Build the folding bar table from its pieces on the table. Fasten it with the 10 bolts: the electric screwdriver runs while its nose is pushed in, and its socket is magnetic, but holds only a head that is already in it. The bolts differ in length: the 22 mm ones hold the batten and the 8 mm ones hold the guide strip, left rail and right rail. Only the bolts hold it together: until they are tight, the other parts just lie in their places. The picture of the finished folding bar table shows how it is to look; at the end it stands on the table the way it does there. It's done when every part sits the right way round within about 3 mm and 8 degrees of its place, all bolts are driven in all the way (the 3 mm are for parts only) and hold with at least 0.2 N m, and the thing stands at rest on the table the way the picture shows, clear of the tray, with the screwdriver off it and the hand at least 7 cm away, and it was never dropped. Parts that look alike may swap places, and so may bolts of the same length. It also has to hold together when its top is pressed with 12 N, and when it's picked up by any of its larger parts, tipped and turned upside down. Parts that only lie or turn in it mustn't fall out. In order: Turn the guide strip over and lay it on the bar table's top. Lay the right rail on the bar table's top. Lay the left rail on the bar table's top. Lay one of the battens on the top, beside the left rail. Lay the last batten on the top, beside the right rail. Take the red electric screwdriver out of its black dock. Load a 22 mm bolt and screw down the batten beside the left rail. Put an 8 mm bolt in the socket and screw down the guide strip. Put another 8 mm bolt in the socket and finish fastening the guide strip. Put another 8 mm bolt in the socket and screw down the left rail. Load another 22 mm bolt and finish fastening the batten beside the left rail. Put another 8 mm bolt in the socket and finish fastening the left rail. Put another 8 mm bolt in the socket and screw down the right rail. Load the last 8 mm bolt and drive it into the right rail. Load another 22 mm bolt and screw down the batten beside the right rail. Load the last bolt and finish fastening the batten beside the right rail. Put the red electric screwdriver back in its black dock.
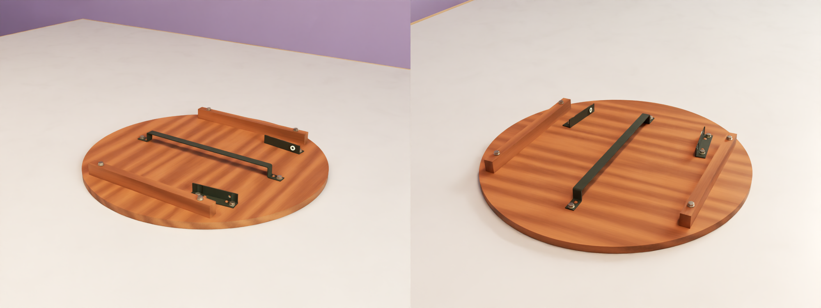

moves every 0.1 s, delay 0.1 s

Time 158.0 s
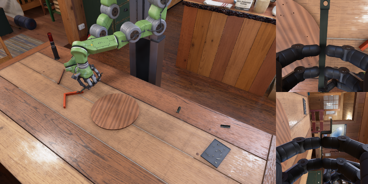C543 R438696488582499443499400500000t518493630i518506630m482506630r482493630e431659574 L424696473499600500417500556004t518511630i518490630m482490630r482511630e490629513

Ri500488492m500488492r500514491
Ri500488492m500488492
Rt500507496
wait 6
Li500501500m500501500r500499500
Lt500501500i500499500m500499500r500501500
hold
Lt500502500i500498500m500498500r500502500
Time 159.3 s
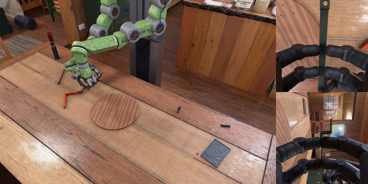C543 R438696488582499443499400500000t518494629i518506630m482506630r482493630e431659574 L424696472499600500417500556005t518511630i518490630m482490630r482511630e490629513

Lt500505500i500494500m500494500r500506500
Lt500509501i500490501m500491501r500509501
Lm500492501
hold
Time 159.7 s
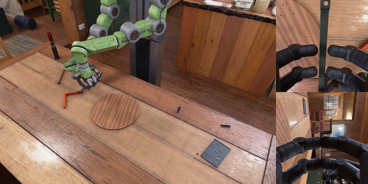C543 R438696488582499443499400500000t518494629i518506630m482506630r482493630e431659574 L424696472499600500417500556016t518516630i518485630m482484630r482516630e490630513

hold
Lr500501500
Lm500499500
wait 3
L501496501
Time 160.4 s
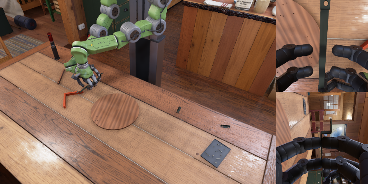C543 R438696488582499443499400500000t518494629i518506630m482506630r482493630e431659574 L424696472499600499417500556025t518521631i518479631m482479631r482521631e490630513

Rr500514490 L501492501
L501485501
L500479501
L501476500
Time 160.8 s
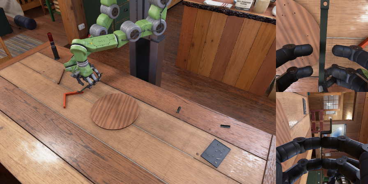C543 R438696488582499443499400500000t518494629i518506630m482506630r482493630e431659574 L424692472499600499417500556025t518521631i518479631m482479631r482521631e490628513

L501476500
L501480500
L501486500
hold
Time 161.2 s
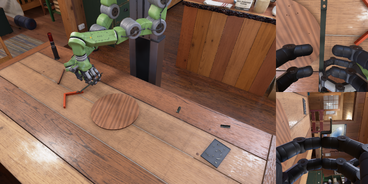C543 R438696488582499443499400500000t518494629i518506630m482506630r482493630e431659574 L424683472499600499417500556025t518521631i518479631m482479631r482521631e490623513

L501497501
hold
hold
hold
hold
hold
hold
hold
hold
hold
hold
Rt500506496
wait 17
Rr500515490
hold
hold
Rt500506497
hold
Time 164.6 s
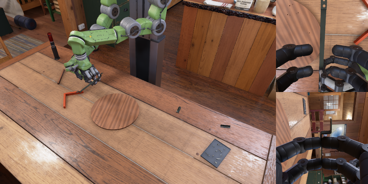C543 R438696488582499443499400500000t518493630i518506630m482506630r482493630e431659574 L424682472499600499417500556025t518521631i518479631m482479631r482521631e490623513

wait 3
R499500502 L501499501500501500500t500496500i500504500m500504500r500496500
R495502504501500499500 L501500502500504500500t500497498i500504498m500504498r500496498
R490504507502500498500 L502501505500508500500t500495497i500508496m500508496r500492496
R483506510504500496500e485495493 L503502509500513500500t500493496i500512494m500511494r500489494
R474507515507500495500 L503502512500519500500t500493497m500510495r500490495
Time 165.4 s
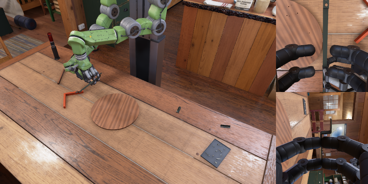C543 R436697489582499443498400499000t518493630i518506630m482506630r482493630e430659574 L424683473499600500420500561017t518517629i518484629m482483629r482516629e490623513

R466508519510501494500 L503504516500525500500t500495499i500507497m500507498r500493498
R460507522513502493500 L504505519501529500500t500505504i500492505m500493506r500508506
R456503523517503491500 L505505520501532500500m500491506r500510506e506513509
R455498521521505491500e474487503 L505505519501533500500
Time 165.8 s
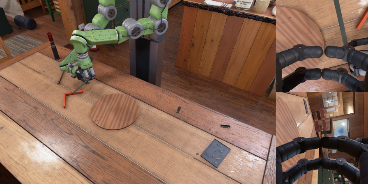C543 R420701498580499441487402483000t518493630i518506630m482506630r482493630e418655572 L425685480499600500450499586008t518514629i518489628m482489628r482511628e493627518

R456494518525507491500 L506506520501533500500
R459489514528509491500t500506496 L506504519500532500500r500501500
R463486511530511489500 L506505520500532500500i500499500
R468483507530513488500 L505504519501532500500
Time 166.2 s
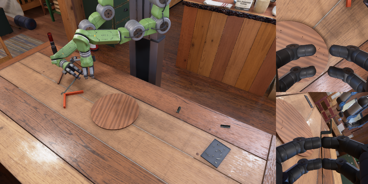C543 R402699505574511434470418452000t518493630i518506630m482506630r482493630e413649576 L427687488499600501495499600017t518517631i518484631m482484630r482517631e497631522

R472481504529515487500 L505505520501533500500e505511507
R477480502527516486500 L505506520501532500500
R481479501526517484500 L506506520500532500500
R485481500524517483500 L506505519500532500500
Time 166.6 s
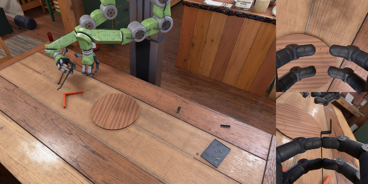C543 R390691506563527427444450434000t518493630i518506630m482506630r482493630e415643580 L429689496499600502540498591018t518517631i518483631m482484630r482517630e500635525

R489483499522518481500 L505505519501533500500
R494487499521518478500e510493505 L505505519501533500500
R498491499520517476500e510499504 L505505519501532500500
R502496498518515474500 L506505519500532500500
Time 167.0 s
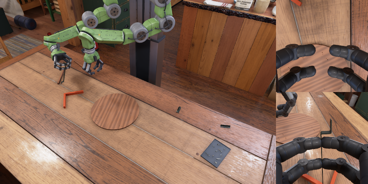C543 R385685505552535422419491442000t518493630i518506630m482506630r482493630e420639582 L431691504500600502578498563018t518517631i518483631m482484630r482517630e503639528

R507503499517513473500 L505505519500532500500
R512508500516511471500e505504501 L505505520501533501500
R516513500515510470500 L505506520501533500500
R520518501514508469500e503513500 L505506520500532500500
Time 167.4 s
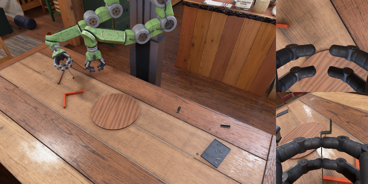C543 R388687505552533421416538461000t518493630i518506630m482506630r482493630e422641582 L432694511500600503598499521018t518517631i518483631m482483630r482517630e506643531

R523521502514506468500 L504504519500532500500e505505506
R527525503513504467500e501516499 L505505519500532500500
R528524504513503468500e502519499 L504503519500532501500e506504505
R531528506513502468500e504523500 L506507520501532500500
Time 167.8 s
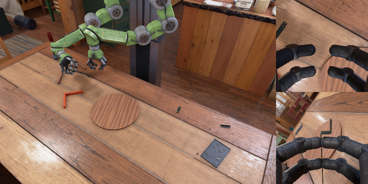C543 R396693505558525422436573476000t518493630i518506630m482506630r482493630e422644582 L433695518501600502598500480018t518517631i518483631m482483630r482517630e508646533

R532525506512501469500e502517499 L504503519501532500500
R533525507511500470500e503519499 L504505518500529500500e503505504
R528520506509500475500 L504503514500524500500
R521515505507500481500e502512499 L504503511500519500500
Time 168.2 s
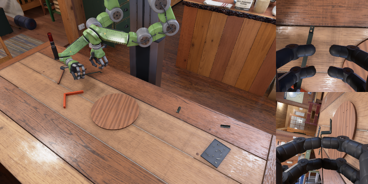C543 R408704507564510424476597493000t518493630i518506630m482506630r482493630e424652582 L434698526501600502580500440018t518517631i518483631m482483630r482517630e510649535

R514510503505500487500i500488493 L503502508500513500500
R510506502503500492500 L502501505500508500500
hold
R502500501500500499500
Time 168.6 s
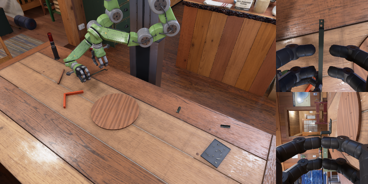C543 R415709509566502425497600500000t518493630i518506630m482506630r482493630e424656582 L435699529501600501565500424018t518517631i518483631m482483630r482517630e511650536

L501500501
hold
hold
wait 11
L501501500
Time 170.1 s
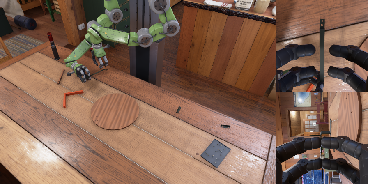C543 R415709509566502425498600500000t518493630i518506630m482506630r482493630e424656581 L435699530501600501565500424018t518517631i518483631m482483630r482517630e511650536

L501503500
L501507500
L501512500500499500500
L501516500
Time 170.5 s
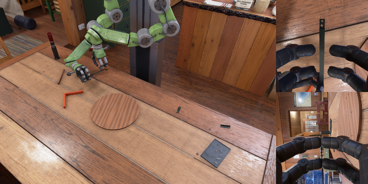C543 R415709509566502425498600500000t518493630i518506630m482506630r482493630e424656581 L435702530502600501565500424018t518517631i518483631m482483630r482517630e511651536

L501517501499499501500
L501517501499499501500
L501514500
L501509500
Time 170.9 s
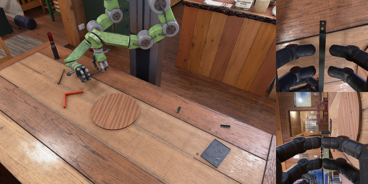C543 R415709509566502425498600500000t518493630i518506630m482506630r482493630e424656581 L435709530501600501566500425018t518517631i518483631m482483630r482517630e511654536

L501505500
L501503500
hold
hold
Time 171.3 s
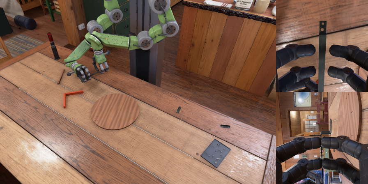C543 R415709509566502425498600500000t518493630i518506630m482506630r482493630e424656581 L435711529501600501566500425018t518517631i518483631m482483630r482517630e512655536

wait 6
Lt500494500i500505500m500505500r500495500
hold
Li500505500m500505500r500495500
Lt500499500i500502500m500501500r500498500
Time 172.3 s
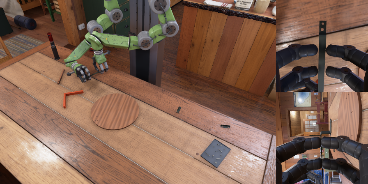C543 R415709509566502425498600500000t518493630i518506630m482506630r482493630e424656581 L435711529501600501566500425009t518512631i518487631m482487631r482513630e512655536

Lt500499498i500503498m500503498r500497498
Lt500498498i500504498m500504498r500496498
Li500504498m500504498
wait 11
Rt500505497i500490494m500490494r500512492
Rt500502499i500496498m500496498r500505497
Rt500499500i500501500m500501500r500499500
Rt500499500
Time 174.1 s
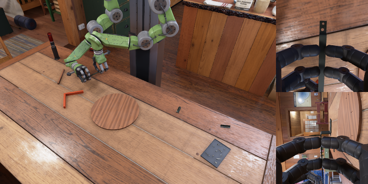C543 R415709509566502425498600500000t518493630i518506630m482506630r482493630e424656582 L435711529501600500566500425005t518511630i518490630m482490630r482510630e512655536

Rt500498500i500502500m500502500r500498500
Rt500498500i500502500m500502500r500498500
Rt500495500i500506500m500506500r500494500
Rt500489501i500511500m500511500r500489500
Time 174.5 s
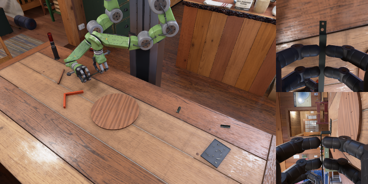C543 R415709509566502425498600500002t518490630i518508630m482509630r482491631e424656581 L435711529501600501566500425005t518511630i518490630m482490630r482511630e512655536

Rt500490501i500512500m500511500r500489500
Rt500493500
hold
hold
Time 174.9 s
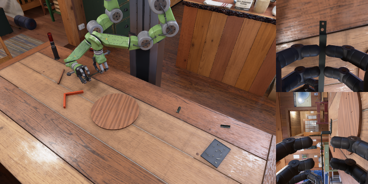C543 R415709509566502425498600500026t518479631i518521630m482520630r482479631e424656581 L435711529501600501566500425005t518511630i518490630m482490630r482511630e512655536

Rm500501500
hold
Lr500497498
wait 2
R499500503
R497500506e500503502
R492500511e499506504
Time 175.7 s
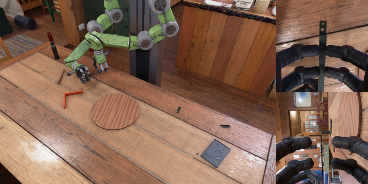C543 R414709509566502425498600500026t518479631i518521630m482521630r482479631e424656582 L435711529501600501566500425005t518511630i518490630m482490630r482511630e512655536

R488500515e498507506 Lm500502499
R485499518e495506506 Le499498500
R486498518e494505505
R489498514
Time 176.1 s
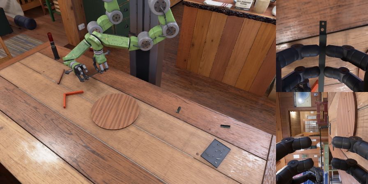C543 R410709515565502424498600500026t518479631i518521630m482521630r482479631e423659584 L435711529501600500566500425005t518511630i518490630m482490630r482511630e512656536

R493499510e497504503
hold
hold
R501499500
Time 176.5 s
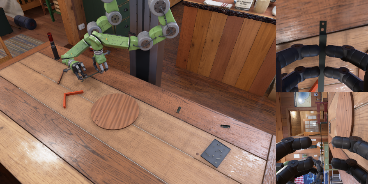C543 R406709519565502424498600500026t518479631i518521630m482521630r482479631e422660585 L435711529501600500566500425005t518511630i518490630m482490630r482511630e512656536

hold
hold
hold
hold
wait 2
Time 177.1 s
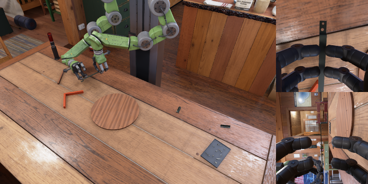C543 R406709519566502425498600500026t518479631i518521630m482521630r482479631e421660585 L435711529501600501566500425005t518511630i518490630m482490630r482511630e512656536

hold
L502500499500498500500
L502500496500495500500
L503500489500490500500
L504500483500484500500
L505501477500477500500
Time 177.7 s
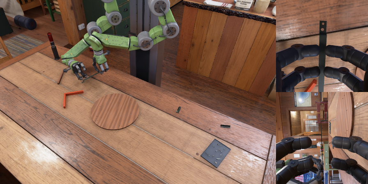C543 R406709519566502425498600500026t518479631i518521630m482521630r482479631e421660585 L435711526501600501574500432005t518511630i518490630m482490630r482511630e512655535

L506502471500471500500
L507501466500468500500
L507501464499466501500
L507501464499466501500
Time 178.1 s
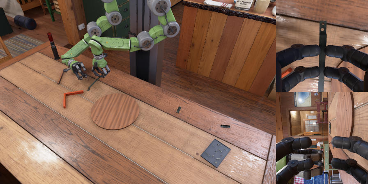C543 R406709519566502425498600500026t518479631i518521630m482521630r482479631e421660585 L437712516501600502593499462005t518511630i518490630m482490630r482511630e512655533

L507501464500466500500
L507501464500465500500
L507501464499465500500
L507501464499466500500i500502499
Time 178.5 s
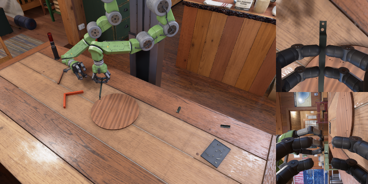C543 R406709519566502425498600500026t518479631i518521630m482521630r482479631e421660585 L440712501500600503599499511005t518511630i518490630m482490630r482510630e511653530

L506501464499466501500
L506501464499465501500
L506501464499465500500
L507501465499466500500
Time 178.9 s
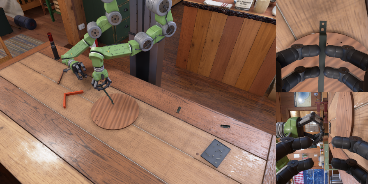C543 R406709519566502425498600500026t518479631i518521630m482521630r482479631e421660585 L442713486499600502582499558005t518511630i518490630m482490630r482510630e508651525

L507501466499467500500
L506501471499471500500
L505500475499476501500e495500488
L504500482499482501500
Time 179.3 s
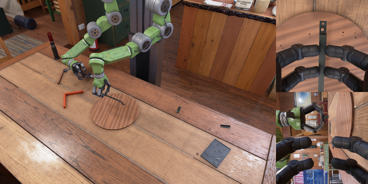C543 R406709519566502425498600500026t518479631i518521630m482521630r482479631e421660585 L444714472499600502546499589005t518511630i518490630m482490630r482510630e505649519

L503499488500488500500
L502498493500493500500
hold
hold
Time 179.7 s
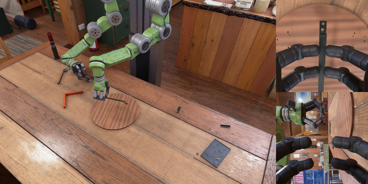C543 R406709519566502425498600500026t518479631i518521630m482521630r482479631e422660585 L445714466499600502527499596005t518511630i518490630m482490630r482510630e504649516

hold
hold
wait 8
Lm500502500
hold
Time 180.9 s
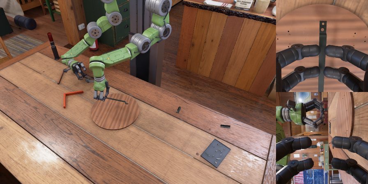C543 R406709519566502425498600500026t518479631i518521630m482521630r482479631e422660585 L445714466498600502528499596005t518511630i518490630m482490630r482510630e504649516

hold
Lm500502499
hold
hold
hold
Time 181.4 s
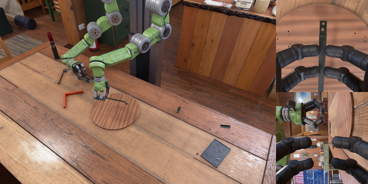C543 R406709519566502425498600500026t518479631i518521630m482521630r482479631e422660585 L445714466498600502528499596005t518510629i518490630m482490630r482510630e504649516

hold
hold
hold
hold
hold
hold
hold
hold
Lm500503498
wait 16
L502502500
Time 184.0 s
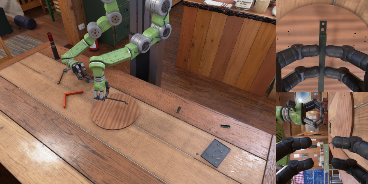C543 R406709519566502425498600500026t518479631i518521630m482521630r482479631e422660585 L445714466498600502528499596005t518510629i518490630m482490630r482511630e504649516

L503505500
L504511500
L505517499
L507522498r500497499
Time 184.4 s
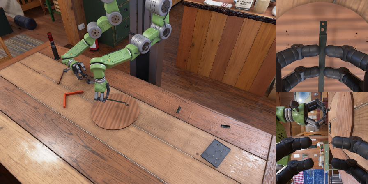C543 R406709519566502425498600500026t518479631i518521630m482521630r482479631e422660585 L446718466499600502528499596005t518510629i518490630m482490630r482511630e504650516

L508524498500500500500
L507524499
L506522499
L506517499501500500500
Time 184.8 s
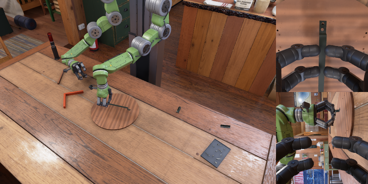C543 R406709519566502425498600500026t518479631i518521630m482521630r482479631e422660585 L449728465499600502528498596005t518510630i518490630m482490630r482510630e505653515

L505511500
L502505500i500502500
L501502501
hold
